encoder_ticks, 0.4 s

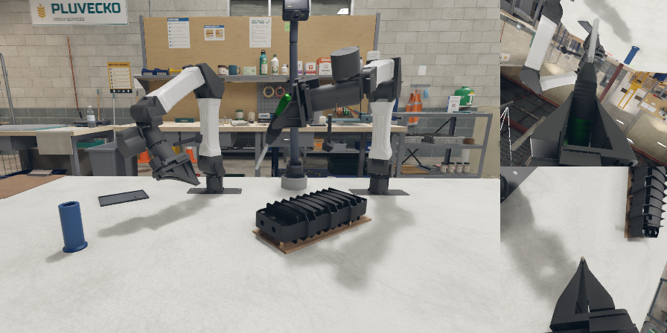R joints -36 -1 122 71 58 -3, 246 -325 89, 17 54 -83, 55 65 53, 2. L joints 37 13 89 12 24 -7, 328 -92 267, -25 -95 -17, 94 -20 -26, 35. Camera 1019 -143 312, -97 -3 -22, -3 100 0
1638,2034,3438,2861,2705,2015,2,2468,2197,3064,2187,2326,1968,35

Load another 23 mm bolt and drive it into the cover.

1743,2031,3516,2806,2588,2410,0,2468,2197,3064,2187,2326,1968,25
